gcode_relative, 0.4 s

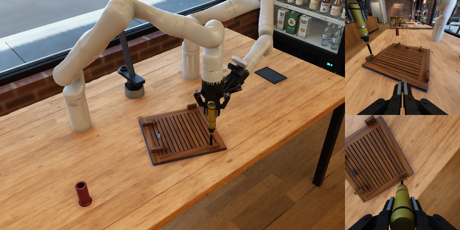R 571 -2 974, 0 2 -100, 80 60 2, 33. L 398 228 864, 0 -88 -47, -100 -1 0, 2. Camera 1337 -752 1770, -64 47 -61, 62 79 -4

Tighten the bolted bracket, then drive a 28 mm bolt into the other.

T1 G91 G1 X0.3 Y1.2 Z-6.0 A0.0 B0.0 C0.0 S23.0
T2 G91 G1 X0.0 Y0.0 Z0.0 A0.0 B0.0 C0.0 S1.9
